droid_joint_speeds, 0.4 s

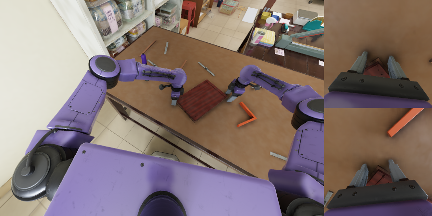R joints 94 36 54 55 -45 -76 -58, 625 -359 15, 0 0 -100, -100 -3 0, 60. L joints 94 8 61 74 -56 -75 -6, 530 7 15, 0 0 -100, 100 3 0, 60. Torso joints 702. Base. Camera 114 12 640, 47 9 -88, 19 -98 0

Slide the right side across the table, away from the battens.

[0.01, -0.02, -0.02, 0.04, -0.01, 0.02, 0.05, 0.36, -0.01, -0.06, 0.01, -0.06, 0.02, -0.01, 0.00, 0.36, 0.000, 0.000, 0.000, 0.000]
